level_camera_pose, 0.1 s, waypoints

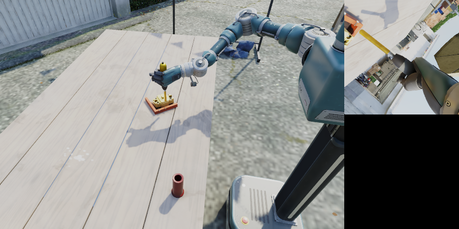R -97 561 862, -89 2 46, -45 22 -87, 0, tips 10 51 119, 19 38 118, 6 39 72, -10 40 71, -23 38 69. Base. Camera 1538, 0 69 73, 100 1 0
R476640465411502546455522413000t500500500i500500500m500500500r500500500l500500500 B500500500

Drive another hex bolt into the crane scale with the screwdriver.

R475640453404496528473545415000t509522489i502489492m500501497r500500496l502501491
